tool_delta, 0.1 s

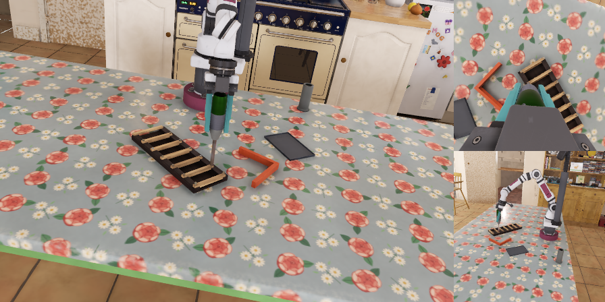R 34 500 946, 1 97 -23, -100 0 -8, 37. Camera 644, 6 51 86, 99 -12 0

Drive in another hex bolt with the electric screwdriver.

R506495500497496499463
